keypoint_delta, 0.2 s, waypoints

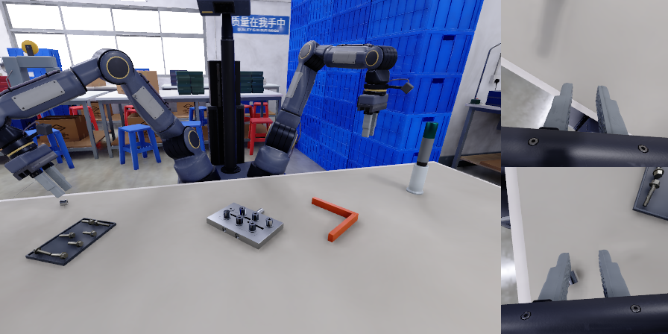R -510 310 630, 48 87 8, 16 0 -99, 30. L 385 196 825, 0 100 -1, -72 -1 -69, 25. Base. Camera 369, 0 36 93, 100 0 0

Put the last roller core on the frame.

R477515495502487529522487535 L500500500500500499500500500 B500500500
